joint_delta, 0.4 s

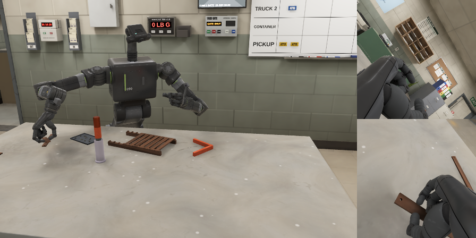R joints 76 71 -60 89 52 -88 99, 543 -537 87, 20 18 -96, 18 -97 -14, 7, tips 18 31 106, 18 63 107, 6 45 63, -10 43 56, -22 42 51. L joints 37 35 -34 113 140 -2 -2, 524 47 250, 6 -95 30, -96 -14 -23, 18, tips 17 -24 107, 17 -70 107, 6 -44 74, -10 -40 66, -21 -39 59. Torso joints 179. Base. Camera 1980 -471 618, -88 36 -31, 38 93 -1

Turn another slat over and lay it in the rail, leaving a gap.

R470549549662572580529493t501507497i501493497m500500500r500500500l500500500 L509497489499498510501501t500501500i500500500m500500500r500500500l500500500 B500500500
